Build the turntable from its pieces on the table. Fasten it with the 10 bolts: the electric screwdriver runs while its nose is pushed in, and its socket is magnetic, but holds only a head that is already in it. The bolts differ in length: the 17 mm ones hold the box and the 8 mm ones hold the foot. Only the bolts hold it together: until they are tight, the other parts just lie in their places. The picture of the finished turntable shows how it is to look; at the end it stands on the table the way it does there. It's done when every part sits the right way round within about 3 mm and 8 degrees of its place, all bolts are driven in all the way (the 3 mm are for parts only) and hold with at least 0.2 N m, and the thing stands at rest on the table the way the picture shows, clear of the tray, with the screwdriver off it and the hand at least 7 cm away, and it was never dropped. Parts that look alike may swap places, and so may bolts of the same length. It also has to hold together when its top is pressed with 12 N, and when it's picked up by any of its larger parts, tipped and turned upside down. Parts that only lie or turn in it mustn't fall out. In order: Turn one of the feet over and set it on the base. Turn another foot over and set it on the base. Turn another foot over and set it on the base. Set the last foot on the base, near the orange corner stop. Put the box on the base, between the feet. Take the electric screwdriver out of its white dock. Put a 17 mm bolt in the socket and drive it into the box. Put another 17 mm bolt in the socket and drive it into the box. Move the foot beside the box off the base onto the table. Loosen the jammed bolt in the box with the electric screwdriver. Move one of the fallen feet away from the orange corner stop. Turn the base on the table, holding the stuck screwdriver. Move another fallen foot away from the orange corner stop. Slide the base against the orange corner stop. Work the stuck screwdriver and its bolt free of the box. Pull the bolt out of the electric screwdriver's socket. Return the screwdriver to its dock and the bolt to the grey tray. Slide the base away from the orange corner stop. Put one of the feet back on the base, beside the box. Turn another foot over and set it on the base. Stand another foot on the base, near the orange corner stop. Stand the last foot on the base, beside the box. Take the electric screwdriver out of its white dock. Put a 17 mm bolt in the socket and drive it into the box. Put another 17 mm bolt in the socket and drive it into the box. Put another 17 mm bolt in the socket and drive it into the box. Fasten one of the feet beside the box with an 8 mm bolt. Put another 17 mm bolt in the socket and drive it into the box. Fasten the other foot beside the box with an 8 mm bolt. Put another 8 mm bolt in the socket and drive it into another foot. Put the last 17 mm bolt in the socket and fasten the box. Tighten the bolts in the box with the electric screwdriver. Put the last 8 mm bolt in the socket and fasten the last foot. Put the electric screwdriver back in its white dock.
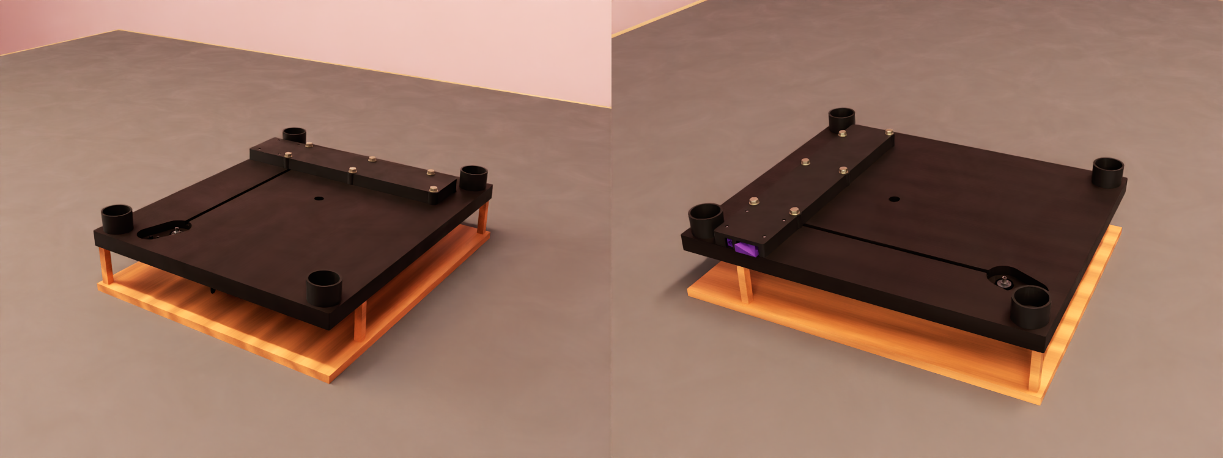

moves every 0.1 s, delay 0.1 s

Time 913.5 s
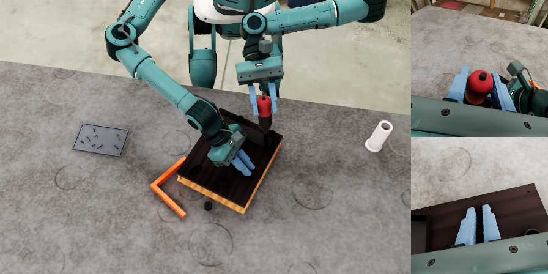C557 R532753386560571463450497414012e445702454 L539705397512546412401517495034e603676462

hold
hold
hold
hold
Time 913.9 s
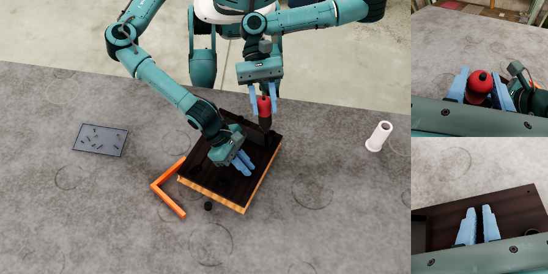C557 R532753386560571463450497414012e445702454 L539705397512546412401517495034e603676462

hold
L490505498
L492505499502502500500
L494504499
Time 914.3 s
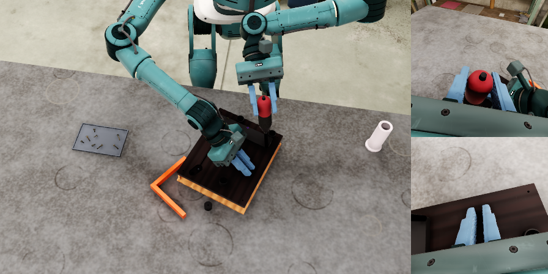C557 R532753386560571463450497414012e445702454 L539705397512546412401516495034e604676462

L495504499503502500500
L495503499
hold
L493503499503501499500
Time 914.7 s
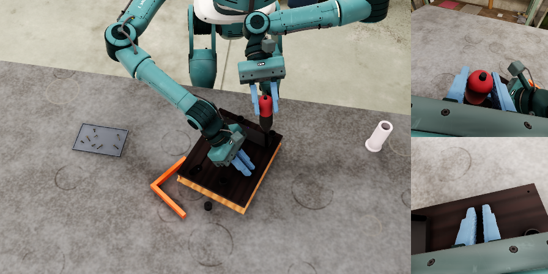C557 R532753386560571463450497414012e445702454 L540705397510546412401515496034e605676463

hold
hold
hold
hold
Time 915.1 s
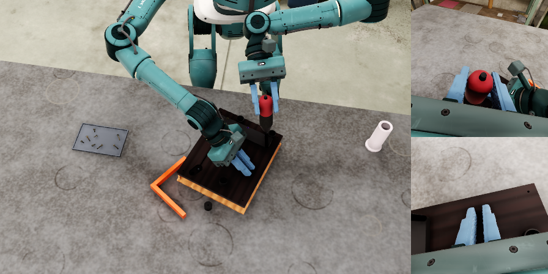C557 R532753386560571463450497414012e445702454 L540705397510546412401515496034e605676463

hold
hold
hold
hold
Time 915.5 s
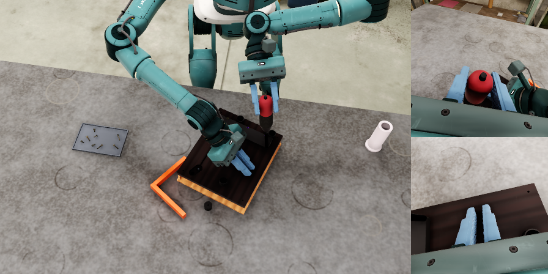C557 R532753386560571463450497414012e445702454 L540705397510547412401515496034e605676463

hold
hold
hold
hold
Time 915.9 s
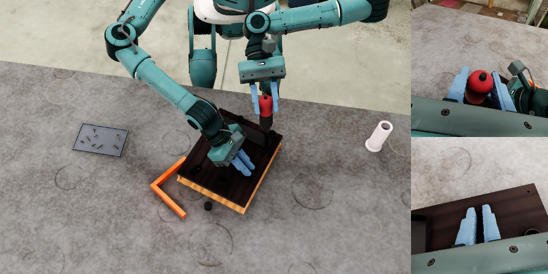C557 R532753386560571463450497414012e445702454 L540705397510547412401514496034e605676463

L494503498
hold
Le495496500
L496503499501501499500
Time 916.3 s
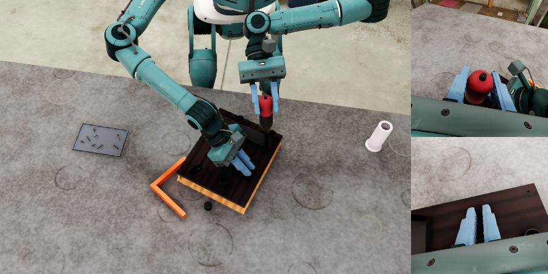C557 R532753386560571463450497414012e445702454 L540705397510547412401514497034e605675463

L498503499
L499503499501501499500
L500503499
R500526500
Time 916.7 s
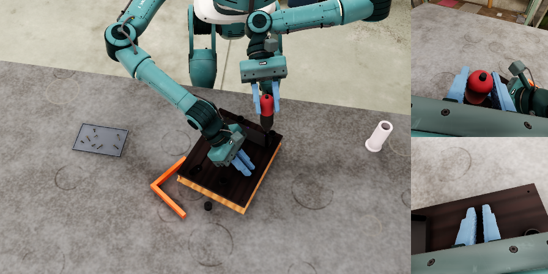C557 R532753386560571463450497414012e445702454 L541705398509546412401512497034e607675463

hold
hold
hold
hold
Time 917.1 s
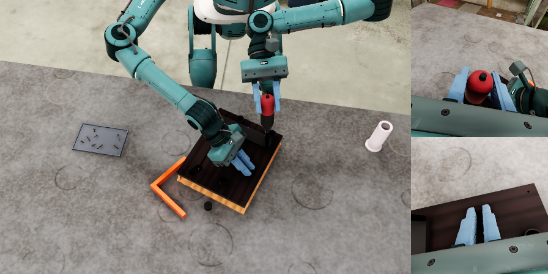C557 R532753386560571463450497414012e445702454 L541705398509546412401512497034e607675463

hold
hold
hold
hold
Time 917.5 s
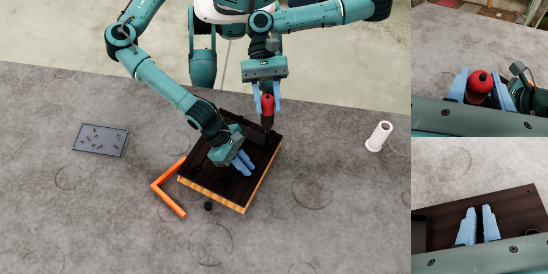C557 R532753386560571463450497414012e445702454 L541705398509546412401512497034e607675463

hold
hold
hold
L499503499
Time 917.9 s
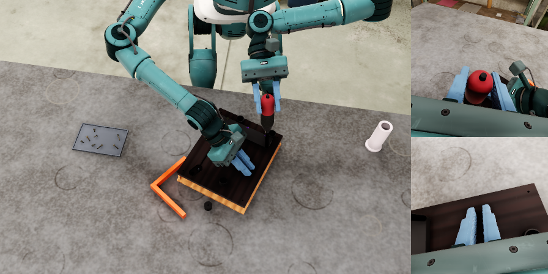C557 R532753386560571463450497414012e445702454 L541705398509546412401512497034e607675463

L501503499501501498500
L503503498
L504502498
L504502497
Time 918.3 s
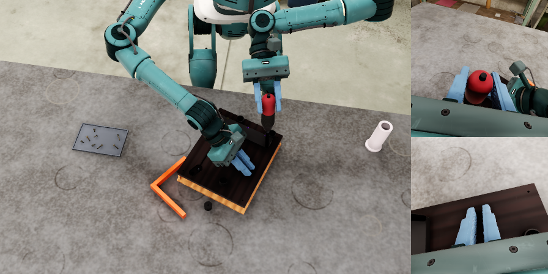C557 R532753386560571463450497414012e445702454 L542705398507546412401511498034e609676463

L503502498501499497500
hold
L502503498
hold
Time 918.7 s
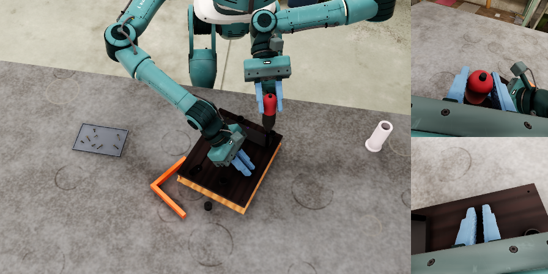C557 R532753386560571463450497414012e445702454 L542705398507546412401510497034e610676464

hold
hold
hold
hold
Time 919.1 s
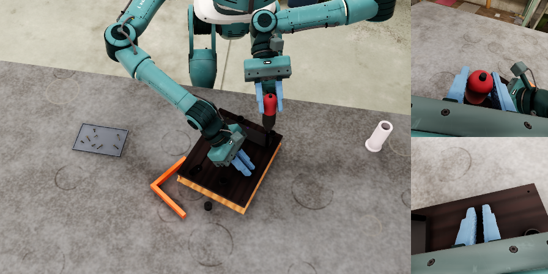C557 R532753386560571463450497414012e445702454 L542705398507546412400509497034e610676464

hold
hold
hold
hold
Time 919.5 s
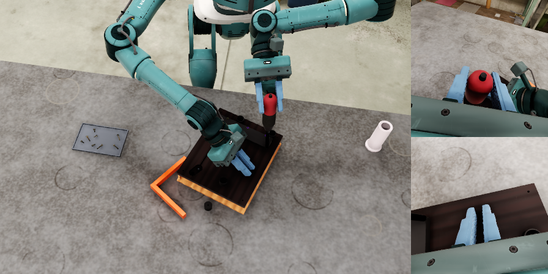C557 R532753386560571463450497414012e445702454 L542705398507546412401510497034e610676464

L502503497
L503502497
L504502497
L504502497
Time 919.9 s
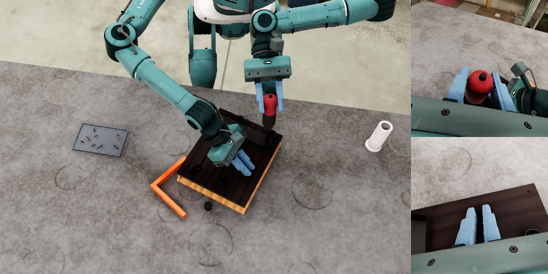C557 R532753386560571463450497414012e445702454 L543705398507547412400509497034e610676464

L504502497501500496500
L504502497
hold
hold
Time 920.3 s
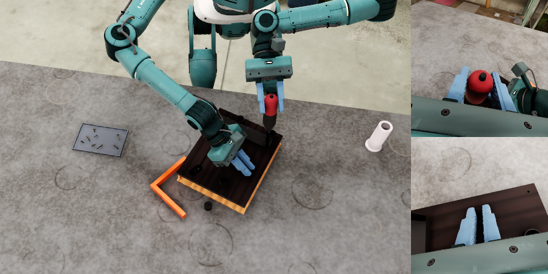C557 R532753386560571463450497414012e445702454 L543705398506547412400509498034e611676464

hold
hold
hold
hold
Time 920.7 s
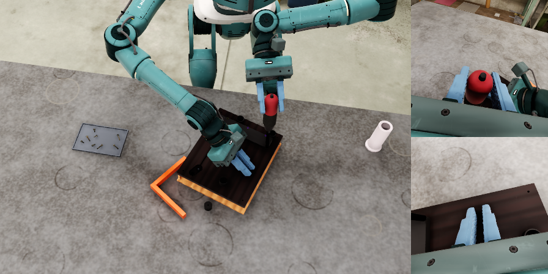C557 R532753386560571463450497414012e445702454 L543705398506547412400509498034e611676464

hold
hold
hold
hold
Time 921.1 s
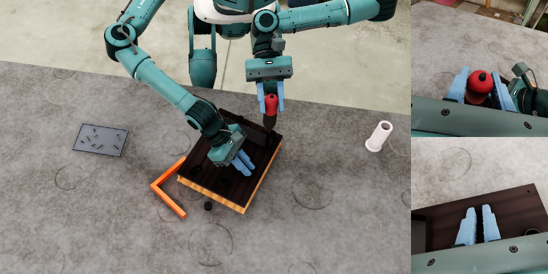C557 R532753386560571463450497414012e445702454 L543705398506547412400510498034e611676464

hold
hold
L503502497501499497500
L503502496
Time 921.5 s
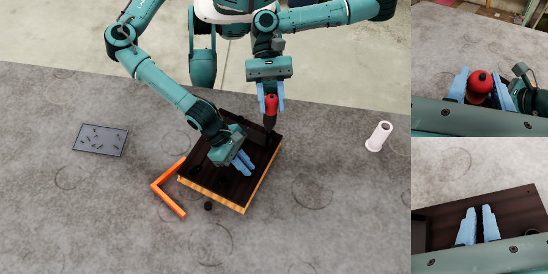C557 R532753386560571463450497414012e445702454 L543705398507547412400510498034e611676464

L504501496
L504501496501500498500
hold
hold
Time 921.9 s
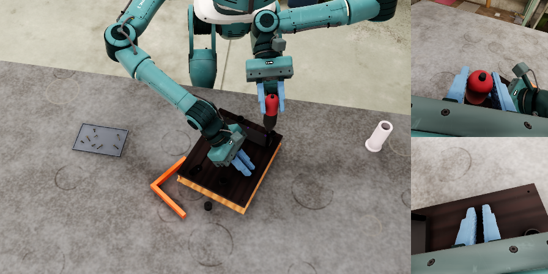C557 R532753386560571463450497414012e445702454 L544705398506547412400509498034e611676464

hold
hold
hold
hold
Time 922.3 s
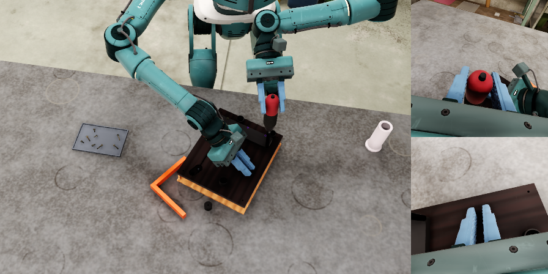C557 R532753386560571463450497414012e445702454 L544705398506547412400509498034e611676464

hold
hold
hold
hold
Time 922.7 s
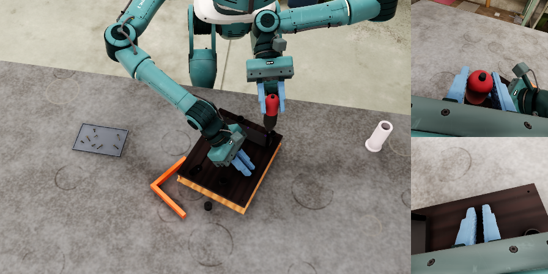C557 R532753386560571463450497414012e445702454 L544705398506547412400509498034e611676464

hold
hold
hold
hold
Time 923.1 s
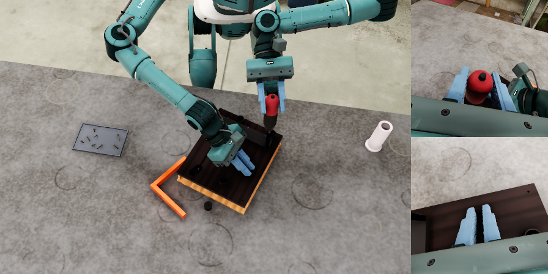C557 R532753386560571463450497414012e445702454 L544705398506547412400509498034e611676464

hold
hold
hold
hold
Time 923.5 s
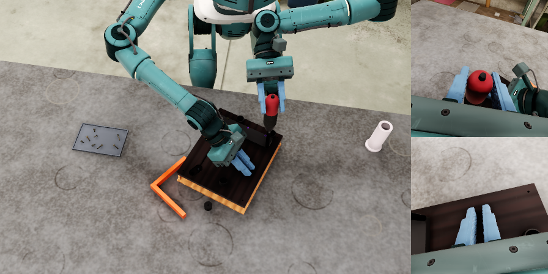C557 R532753386560571463450497414012e445702454 L544705398506547412400509498034e611676464

hold
hold
hold
hold
